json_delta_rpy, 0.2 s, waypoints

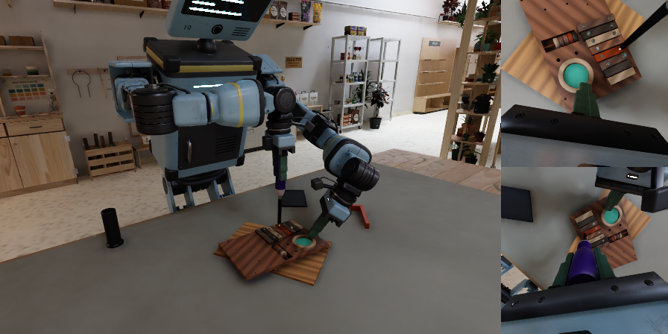R 430 36 198, 0 2 -100, 95 -30 0, 34. L 533 72 44, -34 -41 -84, -76 64 -1, 0. Base. Camera 1022 -445 472, -80 51 -31, 55 83 -3

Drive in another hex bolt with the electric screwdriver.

{"right": {"position": {"x": 0.8, "y": 0.1, "z": 0.4}, "rotation": {"roll": 0.0, "pitch": 0.2, "yaw": 0.2}, "grip": 0.18}, "left": {"position": {"x": -1.7, "y": 1.7, "z": -9.4}, "rotation": {"roll": 0.9, "pitch": 0.1, "yaw": 0.3}}, "base": {"forward": 0.3, "left": 0.4, "turn_left": 0.0}}
